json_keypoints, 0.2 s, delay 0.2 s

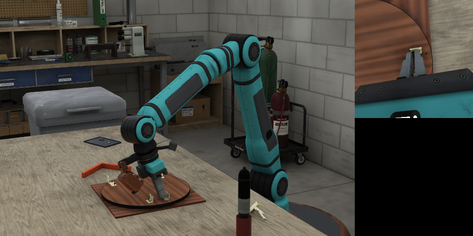R 645 284 38, -30 2 -95, -6 100 4, 6. Camera 1220 1724 644, -39 -89 -23, -91 41 -2
{"arm": {"points": [681.4, 281.2, 152.6, 645.8, 270.6, 37.8, 644.2, 296.7, 38.9]}}

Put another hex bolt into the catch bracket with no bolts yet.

{"arm": {"points": [680.9, 281.2, 149.9, 645.2, 272.2, 35.1, 643.8, 295.3, 36.1]}}
